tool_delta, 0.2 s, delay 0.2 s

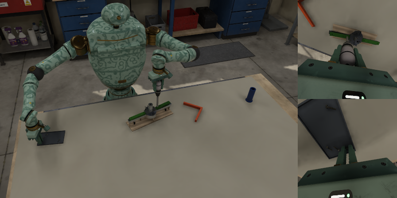R -630 1144 918, 0 100 -1, -2 -1 -100, 9. L 55 932 1146, 0 100 -2, -86 -1 -50, 36. Base. Camera 1159, 0 66 75, 100 0 0

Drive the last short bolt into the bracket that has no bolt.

R500500500500500500501 L499499500500500500490
